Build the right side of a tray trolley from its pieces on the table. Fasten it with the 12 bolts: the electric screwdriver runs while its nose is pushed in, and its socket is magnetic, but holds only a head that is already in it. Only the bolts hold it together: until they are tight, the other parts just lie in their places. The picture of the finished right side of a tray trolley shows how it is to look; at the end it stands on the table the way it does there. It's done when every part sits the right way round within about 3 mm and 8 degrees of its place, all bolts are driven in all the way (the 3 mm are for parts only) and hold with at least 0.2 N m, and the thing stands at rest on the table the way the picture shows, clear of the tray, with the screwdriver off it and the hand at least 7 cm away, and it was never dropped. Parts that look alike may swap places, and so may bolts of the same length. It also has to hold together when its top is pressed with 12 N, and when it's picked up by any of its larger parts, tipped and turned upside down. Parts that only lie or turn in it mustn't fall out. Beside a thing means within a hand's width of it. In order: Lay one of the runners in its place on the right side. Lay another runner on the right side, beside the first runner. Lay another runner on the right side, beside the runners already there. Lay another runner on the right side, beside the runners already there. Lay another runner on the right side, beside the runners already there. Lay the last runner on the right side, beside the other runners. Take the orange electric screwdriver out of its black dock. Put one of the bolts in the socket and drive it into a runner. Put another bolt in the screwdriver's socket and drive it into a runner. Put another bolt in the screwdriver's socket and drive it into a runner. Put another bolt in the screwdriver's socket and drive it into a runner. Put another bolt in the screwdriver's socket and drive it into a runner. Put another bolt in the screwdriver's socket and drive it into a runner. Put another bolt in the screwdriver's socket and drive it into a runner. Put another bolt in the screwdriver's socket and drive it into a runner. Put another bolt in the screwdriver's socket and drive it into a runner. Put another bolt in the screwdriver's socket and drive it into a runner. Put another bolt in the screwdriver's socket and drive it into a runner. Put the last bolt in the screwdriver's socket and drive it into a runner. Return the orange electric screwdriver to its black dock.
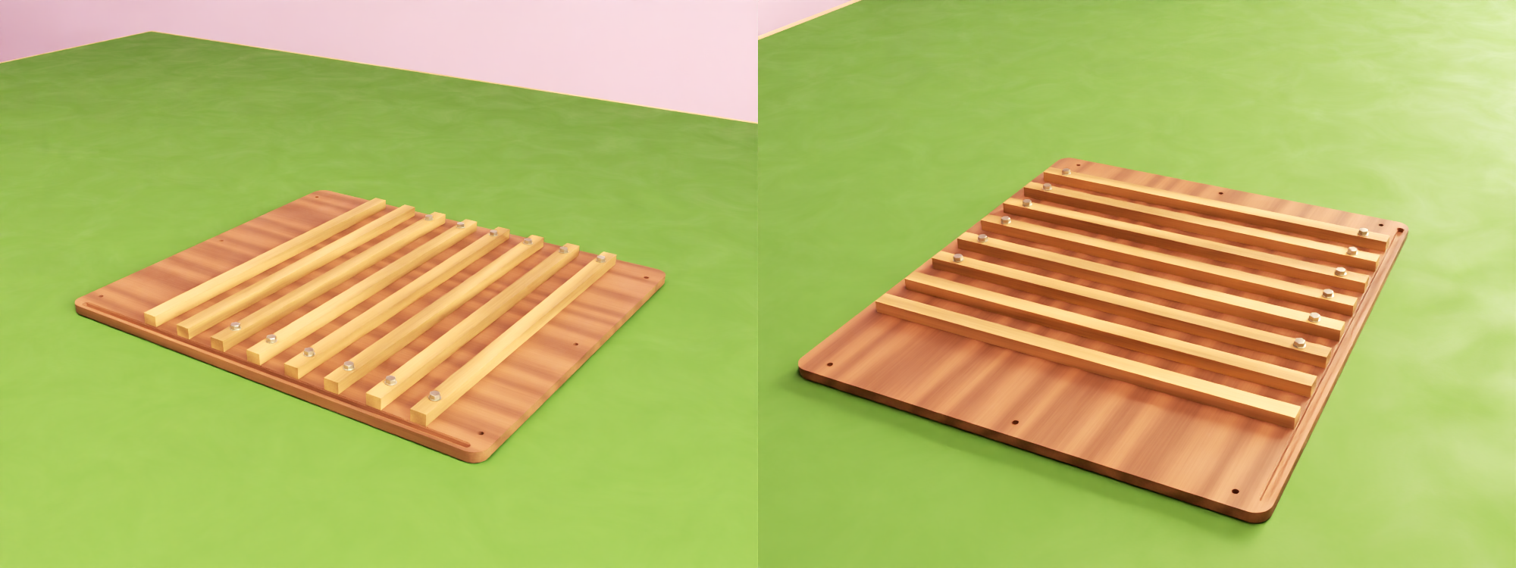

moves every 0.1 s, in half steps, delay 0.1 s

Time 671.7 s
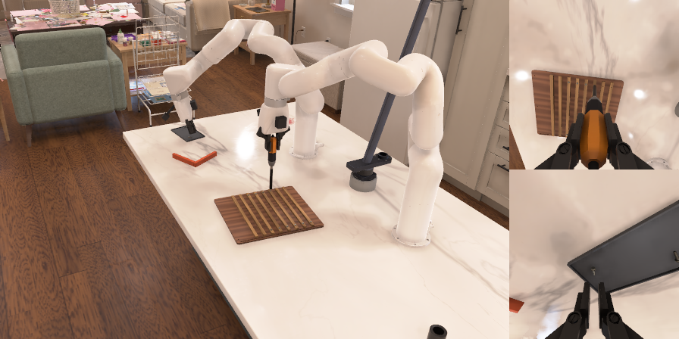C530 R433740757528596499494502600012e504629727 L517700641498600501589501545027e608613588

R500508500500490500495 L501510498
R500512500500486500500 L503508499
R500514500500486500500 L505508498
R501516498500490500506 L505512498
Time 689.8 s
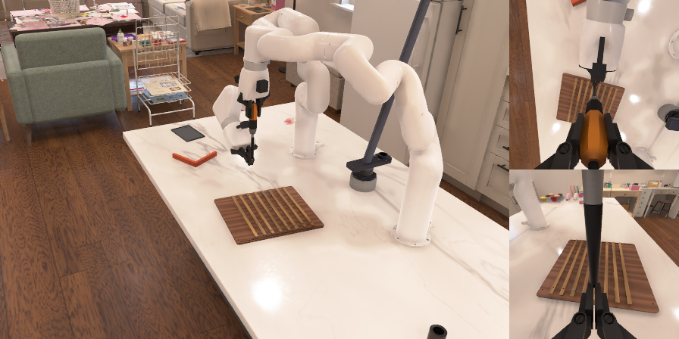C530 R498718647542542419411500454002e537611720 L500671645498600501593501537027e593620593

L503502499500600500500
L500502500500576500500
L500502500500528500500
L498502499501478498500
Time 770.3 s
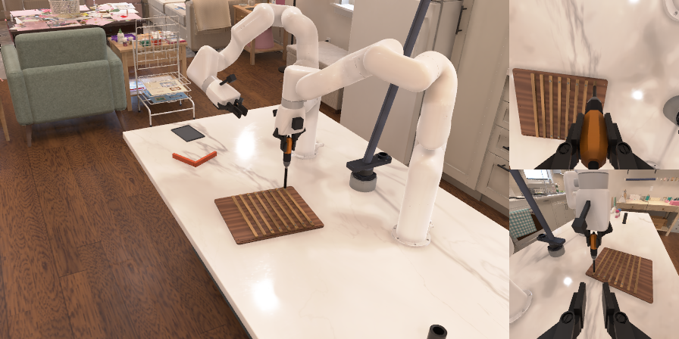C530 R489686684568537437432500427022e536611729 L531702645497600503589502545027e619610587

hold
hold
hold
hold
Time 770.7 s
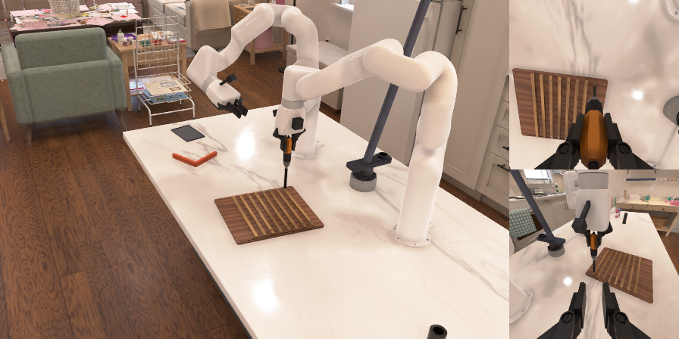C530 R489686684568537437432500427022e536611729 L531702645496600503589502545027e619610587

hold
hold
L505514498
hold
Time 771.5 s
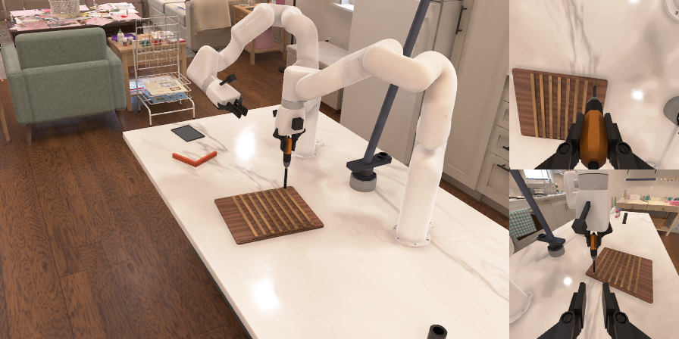C530 R489686684568537437432500427022e536611729 L531703645496600502589502545027e619610587

hold
hold
L506514496
hold
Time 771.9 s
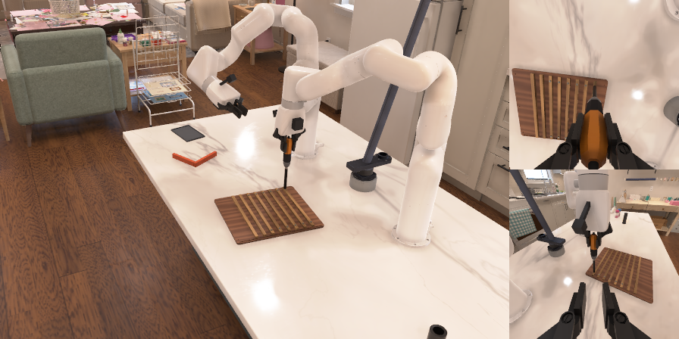C530 R489686684568537437432500427022e536611729 L531703645496600502589502545027e619610587

L505516498
hold
hold
L506514496
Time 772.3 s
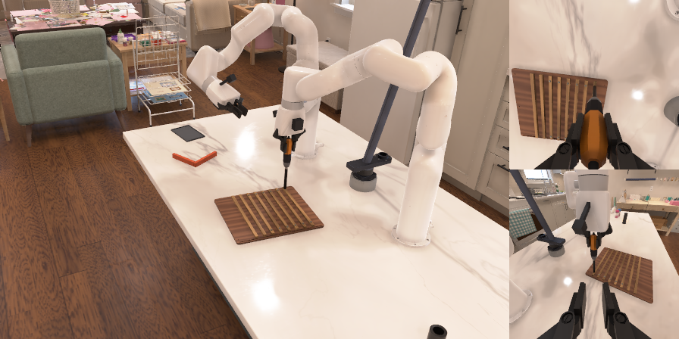C530 R489686684568537437432500427022e536611729 L531703645496600502589502545027e618610587

hold
hold
hold
hold
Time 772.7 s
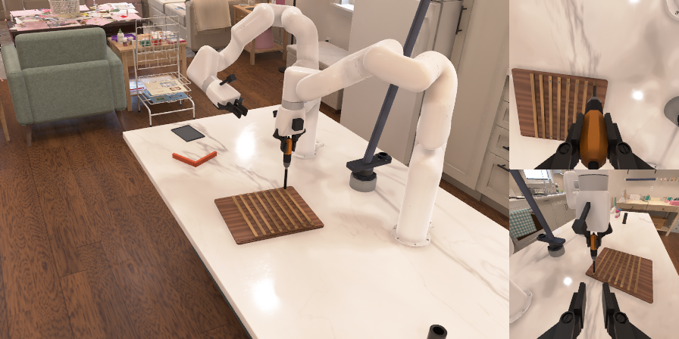C530 R489686684568537437432500427022e536611729 L531703645496600503589502545027e619610587

hold
hold
hold
hold
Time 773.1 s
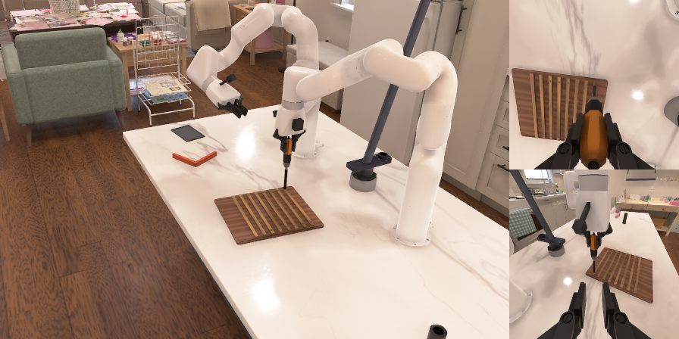C530 R489686684568537437432500427022e536611729 L531703645496600503589502545027e619610587

L503514497
hold
L503516497
hold
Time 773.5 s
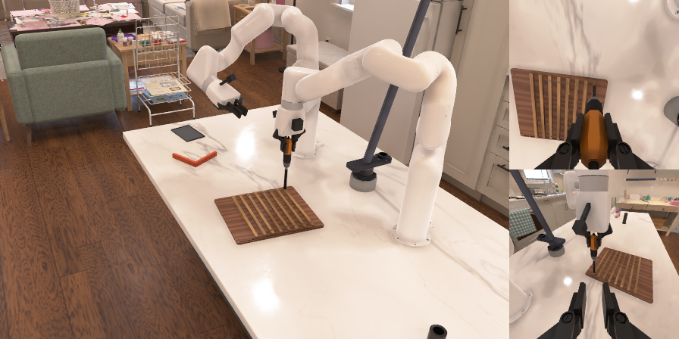C530 R489686684568537437432500427022e536611729 L531703645497600502589501545027e618610587

hold
hold
L505514498
hold
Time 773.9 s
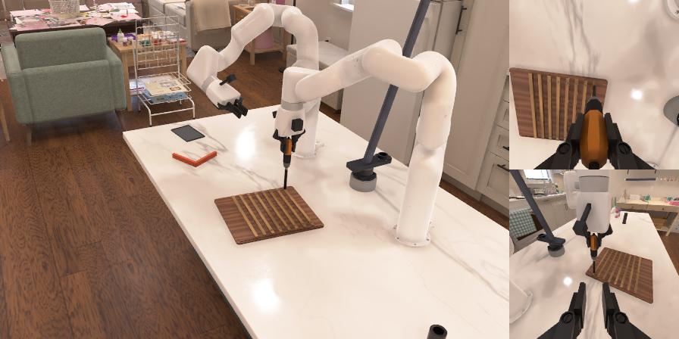C530 R489686684568537437432500427022e536611729 L531704645497600503589501546027e618610587

L506514496
hold
hold
hold
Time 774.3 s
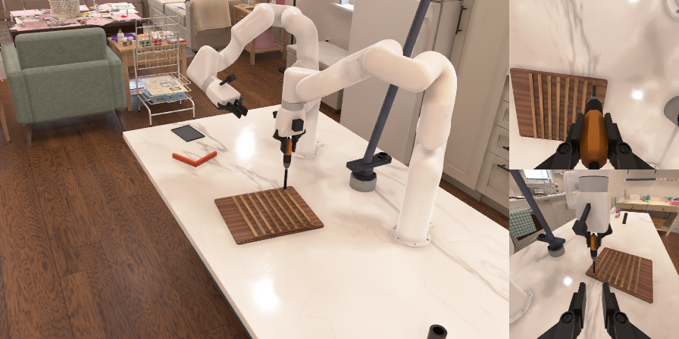C530 R489686684568537437432500427022e536611729 L531704645497600503589502545027e618610587

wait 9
L503508497
L503502499
L500498500
L499500502
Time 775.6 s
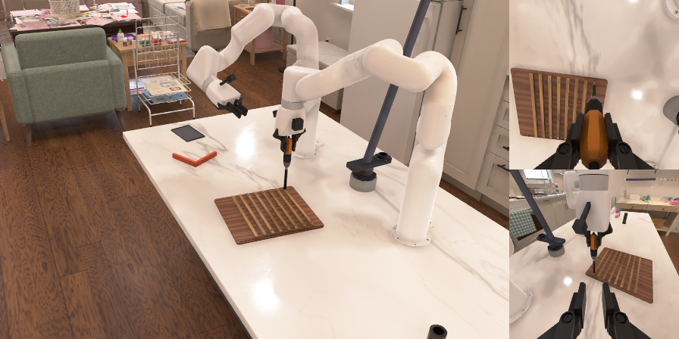C530 R489686684568537437432500427022e536611729 L531703645497600502589501545027e618610587

L505500504497500503500
L514500508493500510500
L525500513491500516500
L529502515489500519500
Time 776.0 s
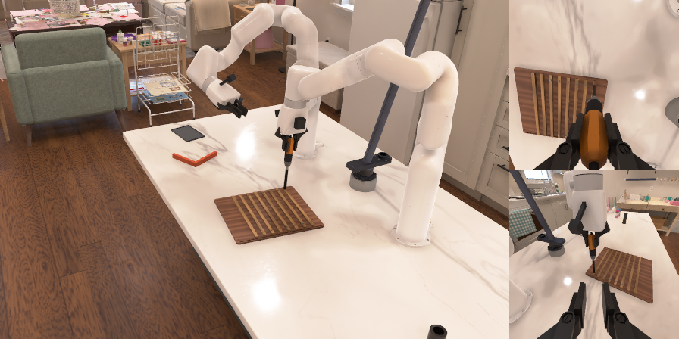C530 R489686684568537437432500427022e536611729 L533703646492600499589507545027e620610587

L530504515489500519500
L530506515489500519500
L530508515489500519500
L529508513489500519500
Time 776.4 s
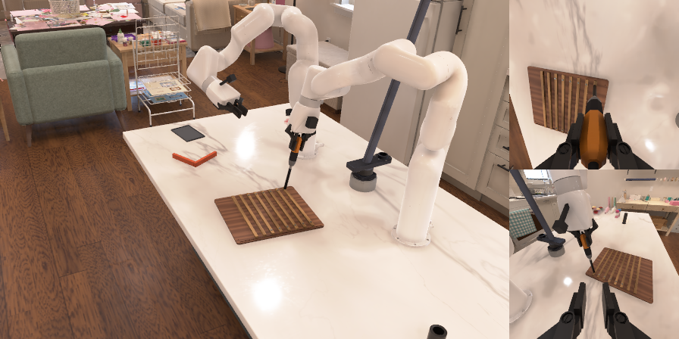C530 R489686684568537437432500427022e536611729 L540704649477597491586525544027e626609586

L526508511493500517500
L521508511492500514500
L512504507494500508500
L504498502
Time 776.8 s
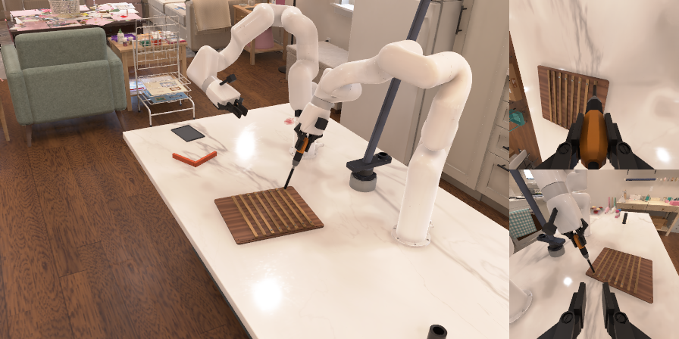C530 R489686684568537437432500427022e536611729 L545705652465592485582538542027e629609586

L500492500
L501488503
L501478503
L497468501
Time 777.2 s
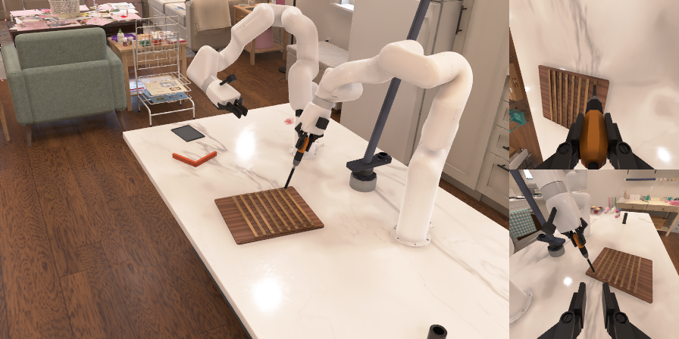C530 R489686684568537437432500427022e536611729 L545704652465592485582538542027e630609586

L494464498501500498500
L489460495503500493500
L480460491508500486500
L471462485511500481500
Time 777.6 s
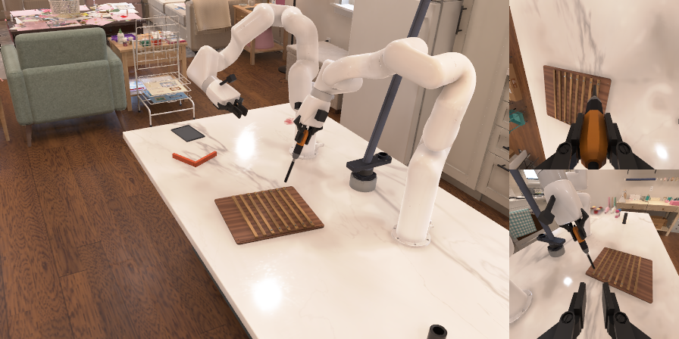C530 R489686684568537437432500427022e536611729 L543696651470594488584533543027e632609584

L467462481512500477500
L463462480515500471500
L460464481514500473500
L465474480512500477500
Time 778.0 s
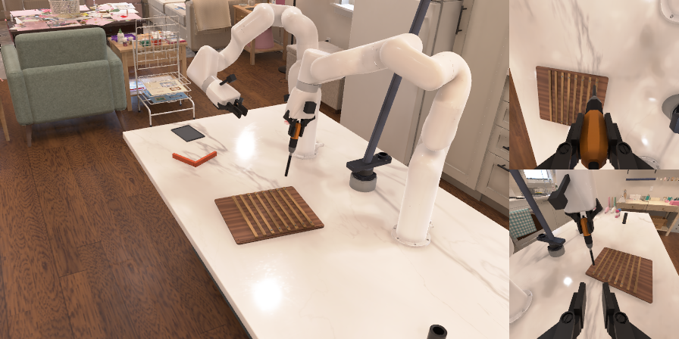C530 R489686684568537437432500427022e536611729 L536689647486599496588515545027e629609584

L473480486510500482500
L481486489507498490500
L491492496502500494500
hold
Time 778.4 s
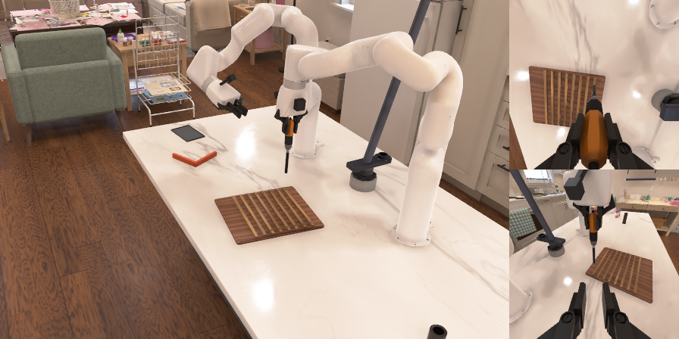C530 R489686684568537437432500427022e536611729 L531685645497600502589502545027e622609586

hold
hold
hold
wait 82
L502498496
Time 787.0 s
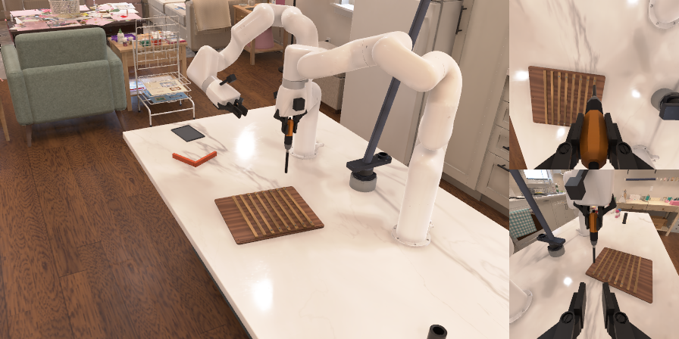C530 R489686684568537437432500427022e536611729 L531685645497600502589502545027e622609586

L505498489
L509496475500502500500
L514496458500504500500
L522492440500506500500
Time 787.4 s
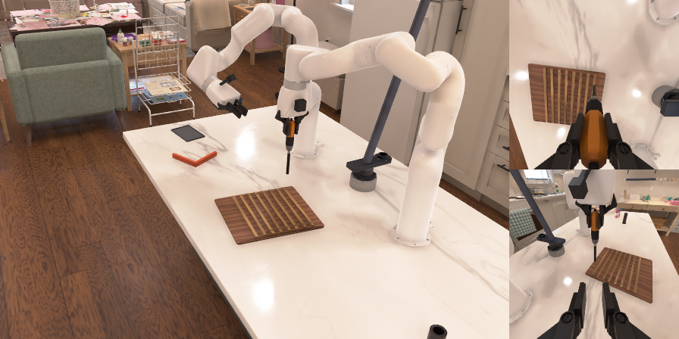C530 R489686684568537437432500427022e536611729 L533685641497600502590502544027e624609585

L531490424500508500500
L536490413500510500500e562500463
L538490407501510498500
L535488404501510498500
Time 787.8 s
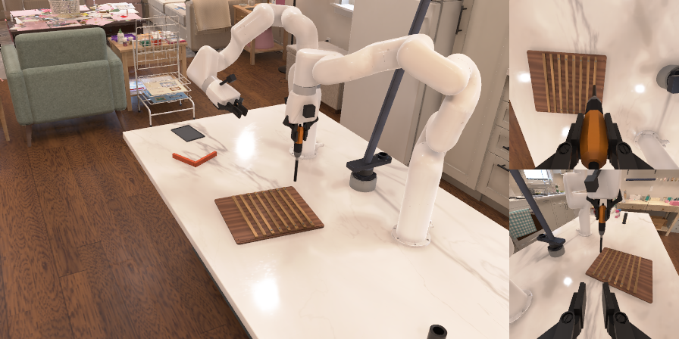C530 R489686684568537437432500427022e536611729 L539683624497600502592502538027e636609579

L535486404498510499500
L535488404498508499500
L537492400498510499500
L536492402500510500500
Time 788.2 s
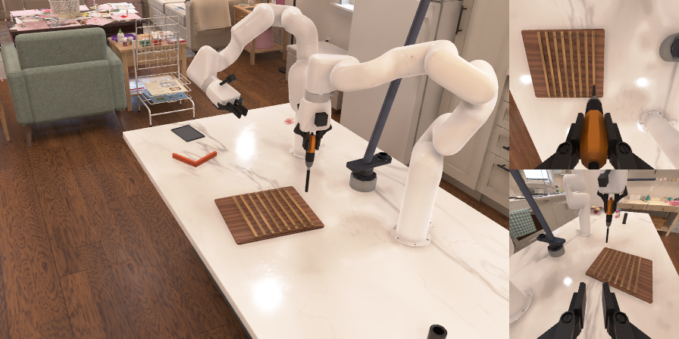C530 R489686684568537437432500427022e536611729 L547681603497600503595502532027e649611572

L537492405500510500500
L536488407500508500500
L539488406499510497500
L540488404499510497500
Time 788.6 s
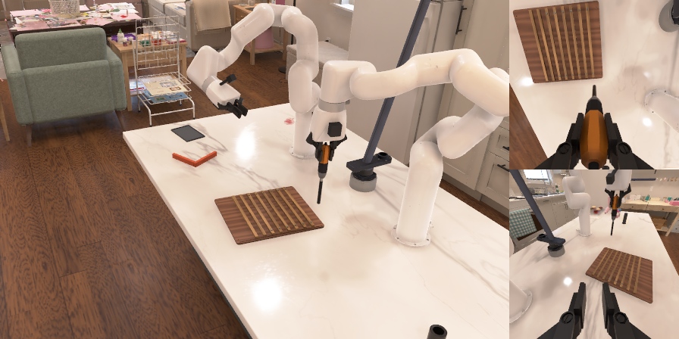C530 R489686684568537437432500427022e536611729 L556679580498600503597502523027e664617568

L536490407498510499500e536522487
L536490407498510499500
L535490408500510500500
L536488407500508500500
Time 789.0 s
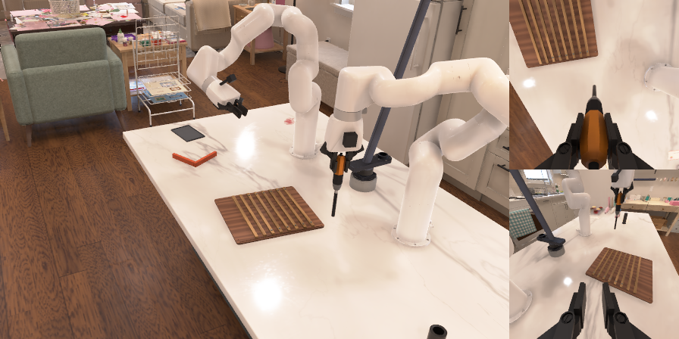C530 R489686684568537437432500427022e536611729 L563677563498600503599501516027e670621566

L537486405498508499500
L538486403498510499500
L539486406500510500500
L539486406498510499500
